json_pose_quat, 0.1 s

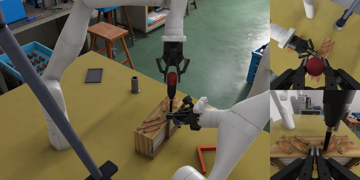R 388 -31 144, -13 92 -37, 99 14 0, 4. L 414 -5 310, -40 -30 -87, -59 81 0, 35. Camera -348 -544 945, 57 56 -60, 68 -73 -4
{"right": {"position": [0.388, -0.031, 0.144], "rotation": [0.424, -0.541, -0.624, -0.370], "gripper": 0.004}, "left": {"position": [0.414, -0.005, 0.310], "rotation": [0.246, 0.299, -0.918, 0.081], "gripper": 0.035}}

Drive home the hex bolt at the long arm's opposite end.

{"right": {"position": [0.387, -0.032, 0.139], "rotation": [0.421, -0.543, -0.627, -0.366], "gripper": 0.005}, "left": {"position": [0.415, -0.004, 0.304], "gripper": 0.021}}
